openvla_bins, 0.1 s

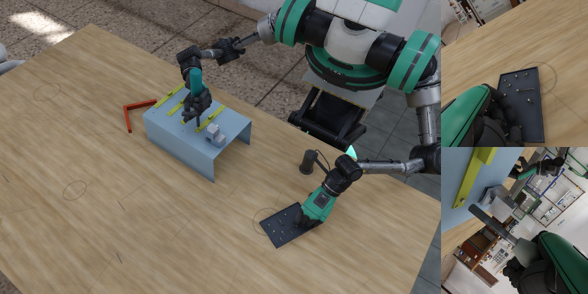R -98 -87 1036, -46 75 -47, 88 44 -15, 0, tips 16 49 121, 24 47 124, 5 38 119, -10 39 74, -22 37 71. L 250 212 1116, -17 50 85, 61 -63 49, 2, tips 18 -35 106, 18 -59 107, 6 -43 74, -10 -40 66, -21 -39 59. Base. Camera 1013, -1 -62 -78

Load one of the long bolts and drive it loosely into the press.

128 128 128 128 128 128 0 128 128 128 128 128 128 128 128 128 128 128 128 128 128 128 128 128 128 128 128 128 3 128 128 128 128 128 128 128 128 128 128 128 128 128 128 128 128 128 128
